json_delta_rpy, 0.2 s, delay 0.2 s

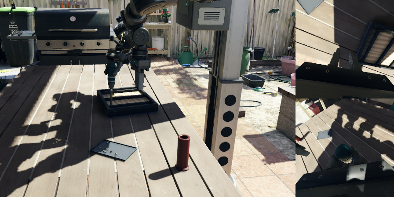R 490 153 206, 39 68 -62, 87 -49 2, 36. L 368 281 181, 0 0 -100, 25 -97 0, 28. Base. Camera 453 1439 543, -10 -93 -34, -99 10 2

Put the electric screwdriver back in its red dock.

{"right": {"position": {"x": 0.0, "y": 0.0, "z": 0.5}, "grip": 0.00}}
